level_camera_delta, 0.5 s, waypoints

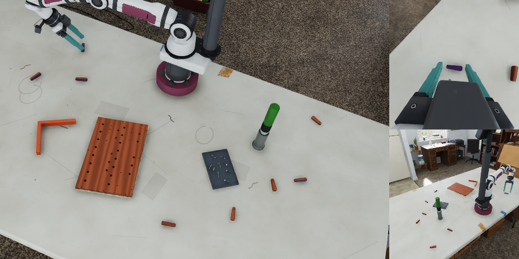R -344 1218 1262, 58 81 8, 14 0 -99, 58. Camera 1255, 9 82 57, 99 -11 0

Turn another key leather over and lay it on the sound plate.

R500523498500501500500
